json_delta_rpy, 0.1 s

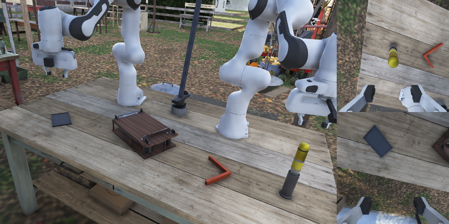R 560 -400 305, 0 0 -100, -26 97 0, 70. L 426 660 321, 0 1 -100, 32 -95 -1, 60. Camera 1263 511 648, -82 -38 -43, -45 89 8

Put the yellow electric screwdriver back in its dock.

{"done": true}
